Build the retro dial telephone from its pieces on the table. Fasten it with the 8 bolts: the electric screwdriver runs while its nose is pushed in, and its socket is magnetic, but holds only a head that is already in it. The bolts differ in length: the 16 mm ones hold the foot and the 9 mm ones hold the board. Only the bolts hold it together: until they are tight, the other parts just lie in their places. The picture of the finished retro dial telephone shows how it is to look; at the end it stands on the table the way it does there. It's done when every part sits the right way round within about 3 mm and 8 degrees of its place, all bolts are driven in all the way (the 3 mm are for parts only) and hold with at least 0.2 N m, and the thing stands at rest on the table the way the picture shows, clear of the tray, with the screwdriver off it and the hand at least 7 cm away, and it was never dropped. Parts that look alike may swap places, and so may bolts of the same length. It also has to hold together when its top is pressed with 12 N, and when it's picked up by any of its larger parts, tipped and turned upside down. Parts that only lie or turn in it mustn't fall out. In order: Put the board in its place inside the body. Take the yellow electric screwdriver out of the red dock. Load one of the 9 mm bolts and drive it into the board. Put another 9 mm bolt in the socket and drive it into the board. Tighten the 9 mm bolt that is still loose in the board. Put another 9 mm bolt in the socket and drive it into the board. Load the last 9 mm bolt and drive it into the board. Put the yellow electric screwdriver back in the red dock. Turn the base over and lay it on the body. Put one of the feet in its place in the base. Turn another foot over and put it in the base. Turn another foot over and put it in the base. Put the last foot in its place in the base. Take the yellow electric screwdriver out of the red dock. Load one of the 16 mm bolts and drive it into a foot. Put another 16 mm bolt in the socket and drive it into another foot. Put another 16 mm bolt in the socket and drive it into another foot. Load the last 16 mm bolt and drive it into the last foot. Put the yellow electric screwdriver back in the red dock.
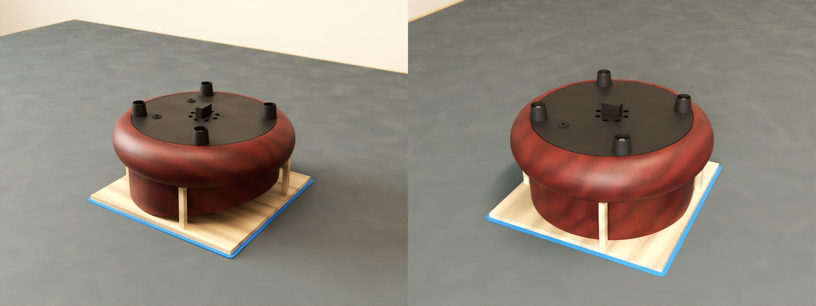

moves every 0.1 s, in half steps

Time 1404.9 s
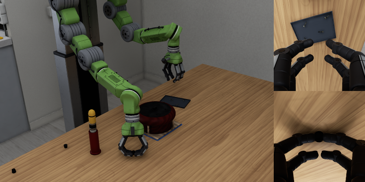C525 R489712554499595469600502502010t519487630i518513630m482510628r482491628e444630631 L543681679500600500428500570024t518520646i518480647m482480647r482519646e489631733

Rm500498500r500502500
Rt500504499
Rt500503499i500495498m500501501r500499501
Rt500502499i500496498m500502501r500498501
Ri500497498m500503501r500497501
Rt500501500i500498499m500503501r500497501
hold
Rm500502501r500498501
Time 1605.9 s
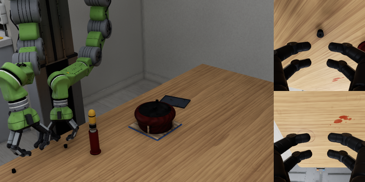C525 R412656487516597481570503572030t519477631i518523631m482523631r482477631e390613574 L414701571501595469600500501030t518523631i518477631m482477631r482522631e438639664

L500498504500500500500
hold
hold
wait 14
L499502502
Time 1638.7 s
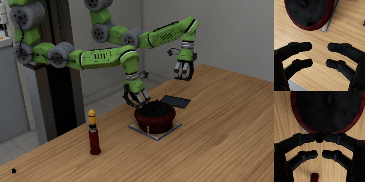C525 R495679604508599509572500431012t519487631i518515631m482512630r482488630e414620618 L550660626488596475544527586026t518521630i518479630m482480630r482521630e492624677

R495520546461500538500 L547496547547500477500e514468473
R496520544465500535500e559488535 L535498535537500481500
R495518540469500530500e558502532 L521498522524502486500e502486486
R495514531476500524500 L509500510514502493500
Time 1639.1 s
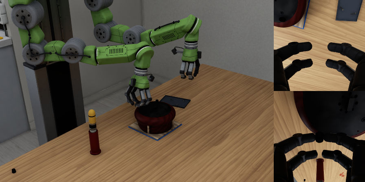C525 R494683612483597483572501430012t519487631i518515631m482512630r482488630e426618626 L558660634499600498546502589026t518521630i518479630m482480630r482521630e494620673

R496504518485500515500e531502518 L501496503
R494504508492500508500
R497500503
hold
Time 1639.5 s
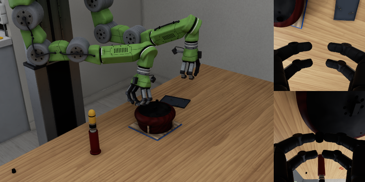C525 R494684614478595478572501430012t519487631i518515631m482512630r482488630e431618628 L558661634500600500546500589026t518521630i518479630m482480630r482521630e494619673

hold
hold
hold
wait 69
R497500501
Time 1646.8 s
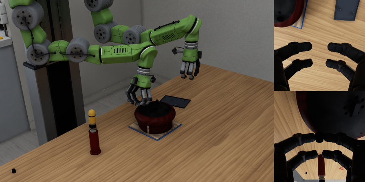C525 R494684614478595478572501430012t519487631i518515631m482512630r482488630e431618628 L558661634500600500546500589026t518521630i518479630m482480630r482521630e494619672

R497504501
R499510502501500498500e501514498
R499516502503500497500
R499518502
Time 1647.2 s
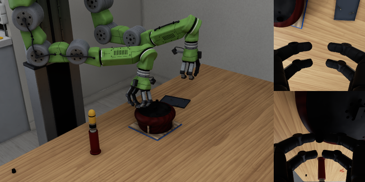C525 R494687614479596480572501430012t519487631i518515631m482512630r482488630e430621628 L558661634500600500546500589026t518521630i518479630m482480630r482521630e494620672

R499512502503500499500e504514500
R499510502
R497506501
R498502499
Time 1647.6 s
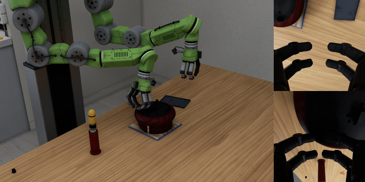C525 R494689614479596480572502430012t519487631i518515631m482512630r482488630e431623628 L558661634500600500546500589026t518521630i518479630m482480630r482521630e494620672

hold
Rr500499500
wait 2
Rt500499500i500499500m500501501
Rt500497500i500501500m500503501r500497501
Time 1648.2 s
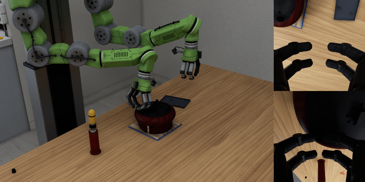C525 R495689614479596480572502430011t519487630i518514631m482512630r482488630e431623628 L558661634500600500546500589026t518521630i518479630m482480630r482521630e494620672

Rt500496500i500503500m500505501r500495501
Rm500505500
R497498501r500497500
hold
Ri500501500
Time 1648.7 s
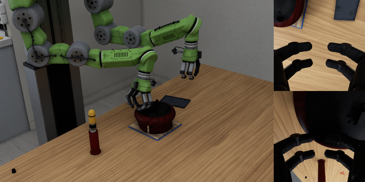C525 R495690614479596480572502430018t519483630i518517631m482518631r482483631e431623628 L558661634500600500546500589026t518521630i518479630m482480630r482521630e494620672

Rt500497500i500503500m500502500r500497500
Ri500503500m500503500
Rt500497500i500503500
hold
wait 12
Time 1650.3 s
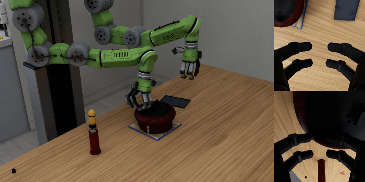C525 R495690614479596480572502430025t519480630i518520631m482520631r482480631e431623628 L558661634500600500546500589026t518521630i518479630m482480630r482521630e494620672

R497494501t500499500i500501500m500501500r500498500
R496482500
R496474498
R498470499
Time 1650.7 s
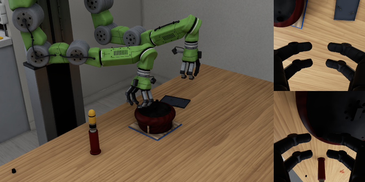C525 R494686614479596480572501430026t519479630i518521631m482521631r482478631e430621628 L558661634500600500546500589026t518521630i518479630m482480630r482521630e494620672

R498474499
R498486499
hold
hold
R496498500
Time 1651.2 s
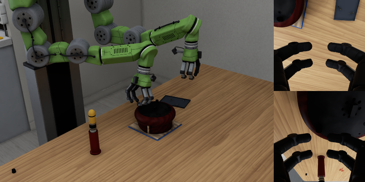C525 R495683614479596480572502430026t519479630i518521631m482521631r482478631e431619628 L558661634500600500546500589026t518521630i518479630m482480630r482521630e494620672

hold
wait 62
Rt500499500i500501500m500501500
R497486501t500498500i500502500m500502500r500499500
R497472501
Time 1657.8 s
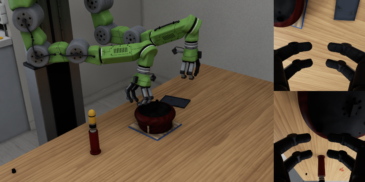C525 R494682614479596480572502430028t519478630i518522631m482522631r482478631e430619628 L558661634500600500546500589026t518521630i518479630m482480630r482521630e494620672

R497474501i500501500
hold
hold
hold
hold
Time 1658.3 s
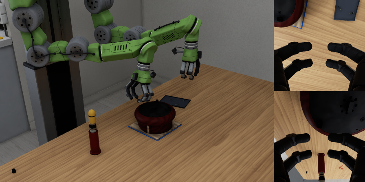C525 R495679614479596480572502430030t519477630i518523631m482523631r482477631e430617628 L558661634500600500546500589026t518521630i518479630m482480630r482521630e494620672

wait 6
R498500499
hold
Re503490499 L496500500e497492501
R496500500e503482499
Le497488501
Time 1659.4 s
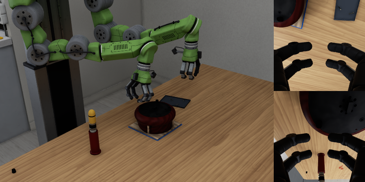C525 R495679614479596480572502430030t519477630i518523631m482523631r482477631e431615628 L558661634500600500546500589026t518521630i518479630m482480630r482521630e494618673

Re503482499 Le497486501
Re504478500 L497498501
Re504478500 Le497484501
Re504480500 Le497480501
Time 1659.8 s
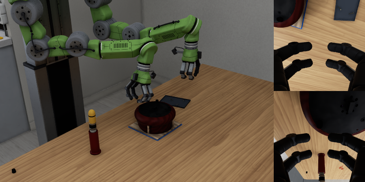C525 R494679614478596480572502430030t519477630i518523631m482523631r482477631e431611628 L558661634500600500546500589026t518521630i518479630m482480630r482521630e493615673

Re504478500
R497498501 Le497484501
R497496501 L496496500
Re503488499 Le498488499
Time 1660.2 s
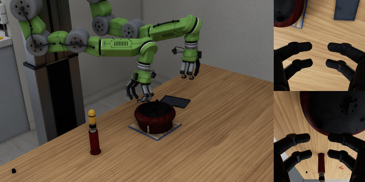C525 R495679614479596480572502430030t519477630i518523631m482523631r482477631e432607628 L558661634500600500546500589026t518521630i518479630m482480630r482521630e493612673

R496498498
R498496499
hold
L498496499
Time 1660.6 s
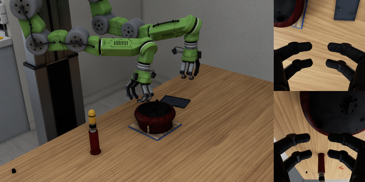C525 R495679614479596480572502430030t519477630i518523631m482523631r482477631e432606628 L558661634500600500546500589026t518521630i518479630m482480630r482521630e492611674

hold
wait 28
R496498498
R493502490502496501500
R490504478504494500500e492516488
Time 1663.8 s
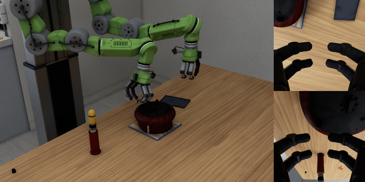C525 R494679613479596481573503432030t519477630i518523631m482523631r482477631e431606627 L558660634500600500546500589026t518521630i518479630m482480630r482521630e492611674

R482504461509490500500e483528479
R474502445513486501500
R468492433513482501500e474518469
R461482426515480500500 Le500492500
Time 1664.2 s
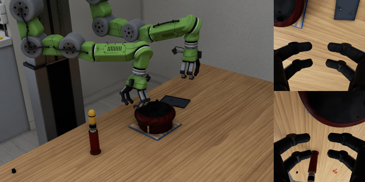C525 R489679600480597488580509441030t519477630i518523631m482523631r482477631e426611622 L558661634500600500546500589026t518521630i518479630m482480630r482521630e493612673

R459464425514478498500e466502467
R457448428512478497500
R456444432512480499500
R457438435512480497500
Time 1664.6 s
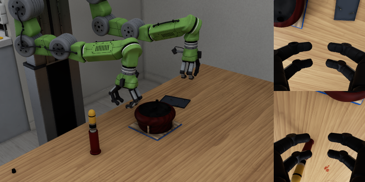C525 R480668585484599495589512456030t519477630i518523631m482523631r482477631e418610616 L558660634500600500546500589026t518521630i518479630m482480630r482521630e492611674

R457440435512480497500e482484472
R457442435512480497500
R451450434511478496500 L497498501
R442460433510478493500
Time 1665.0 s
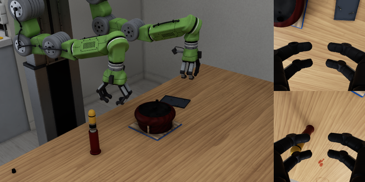C525 R470656570489599502596511473030t519477630i518523631m482523631r482477631e413606610 L558661634500600500546500589026t518521630i518479630m482480630r482521630e492611674

R435472434509476491500e469506477
R428482435507474490500e467524481 Le501498498
R425490438505474489500
R426494441503474488500
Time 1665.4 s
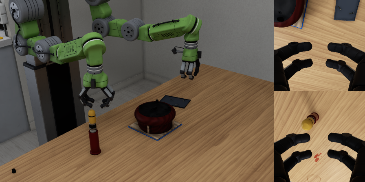C525 R455653556497600506600503493030t519477630i518523631m482523631r482477631e405609606 L558660634500600500546500589026t518521630i518479630m482480630r482521630e492611674

R428510446503476488500
R433528455500478489500
R438550463497480492500e472538499
R444566468497482492500
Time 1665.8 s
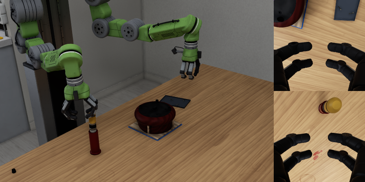C525 R440661546504600507599495509030t519477630i518523631m482523631r482477631e397615605 L558661634500600500546500589026t518521630i518479630m482480630r482521630e492611674

R448576475497484492500
R449578477494486493500
R448582479494486493500
R450584480494486493500
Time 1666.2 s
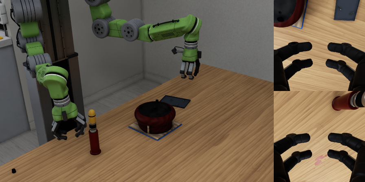C525 R429679541509599506597490521030t519477630i518523631m482523631r482477631e392627606 L558660634500600500546500589026t518521630i518479630m482480630r482521630e492611674

R449584482492484494500
R449580482492484494500e481532513
R443570481492484494500
R433560483490482493500
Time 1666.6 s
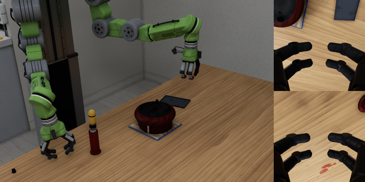C525 R417696537514599502593486534030t519477630i518523631m482523631r482477631e387635609 L558660634500600500546500589026t518521630i518479630m482480630r482521630e493611674

R422544487485480493500
R415528490483478494500
R409514492480476496500
R403506492479474497500
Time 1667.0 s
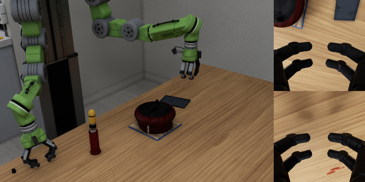C525 R398702534519598493585487551030t519477630i518523631m482523631r482477631e382640614 L558660634500600500546500589026t518521630i518479630m482480630r482521630e493611674

R401504495478472499500
R403502496478474499500
R412500500481478503500
R424498503483480503500
